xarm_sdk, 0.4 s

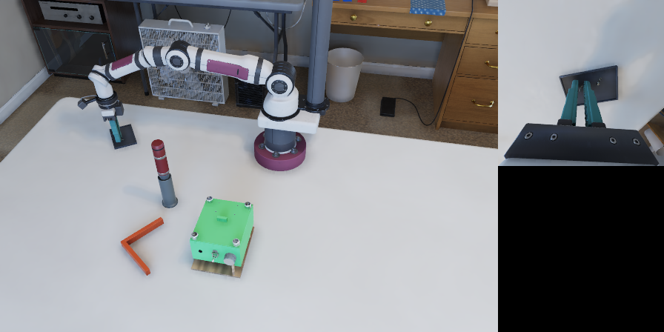R 47 -560 780, 0 0 -100, -95 -32 0, 10. Camera 1150 214 1787, -71 -20 -68, -24 97 -3
arm.set_servo_cartesian([46.7, -560.1, 779.7, 180.0, 0.3, -71.4])
arm.set_gripper_position(109)

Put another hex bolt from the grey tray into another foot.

arm.set_servo_cartesian([47.1, -560.4, 776.1, 180.0, 0.3, -71.4])
